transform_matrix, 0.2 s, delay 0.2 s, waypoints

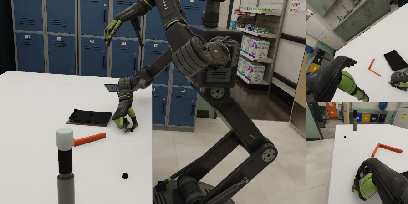R 369 151 -2, -39 39 -84, 71 71 0, 5, tips 18 34 106, 18 61 107, 7 45 62, -10 43 56, -22 42 51. L 423 231 368, 0 0 -100, -100 0 0, 96, tips 15 12 123, 21 -106 124, 4 -106 125, -13 -107 122, -28 -104 102. Base. Camera 553 1269 507, -22 -92 -31, -98 21 7
right matrix: -0.591 0.708 -0.386 0.369 0.593 0.706 0.388 0.151 0.547 0.000 -0.837 -0.002; gripper: 0.005; thumb: 0.018 0.034 0.106; index: 0.018 0.061 0.107; middle: 0.007 0.045 0.062; ring: -0.010 0.043 0.056; little: -0.022 0.042 0.051
left matrix: 0.002 -1.000 -0.004 0.423 -1.000 -0.002 0.004 0.231 -0.004 0.004 -1.000 0.368; gripper: 0.096; thumb: 0.015 0.012 0.123; index: 0.021 -0.106 0.124; middle: 0.004 -0.106 0.125; ring: -0.013 -0.107 0.122; little: -0.028 -0.104 0.102
base: 0.000 0.000 0.000

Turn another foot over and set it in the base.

right matrix: -0.592 0.707 -0.387 0.368 0.594 0.707 0.384 0.151 0.545 -0.002 -0.838 -0.002; gripper: 0.009; thumb: 0.018 0.031 0.106; index: 0.017 0.065 0.107; little: -0.021 0.041 0.051
left matrix: 0.002 -1.000 -0.004 0.423 -1.000 -0.002 0.005 0.231 -0.005 0.004 -1.000 0.368
base: 0.000 -0.001 0.001
